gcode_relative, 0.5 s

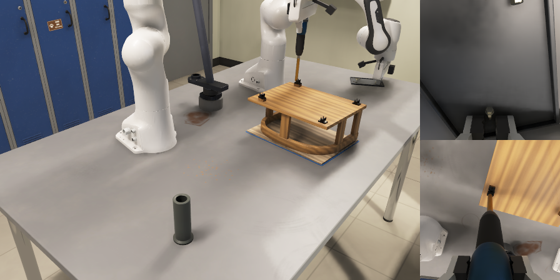R 311 124 343, 3 0 -100, 18 -98 1, 34. L 434 728 16, 0 0 -100, -14 99 0, 10. Camera 939 -1093 620, -58 67 -47, 76 65 0

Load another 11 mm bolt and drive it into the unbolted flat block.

T1 G91 G1 X0.2 Y0.1 Z-0.6 A0.0 B0.0 C0.0 S0.3
